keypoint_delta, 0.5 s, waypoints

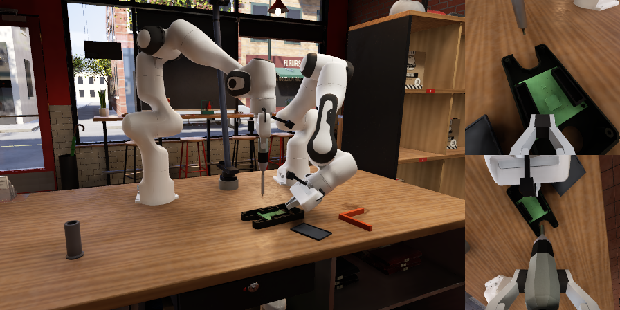R 105 163 1080, 1 100 0, -2 0 -100, 34. L 210 397 1106, -81 58 -3, -3 0 100, 0. Camera 451, 0 18 98, 100 0 0

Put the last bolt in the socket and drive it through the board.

R478527547498499467501499535 L497510500501499504501499495
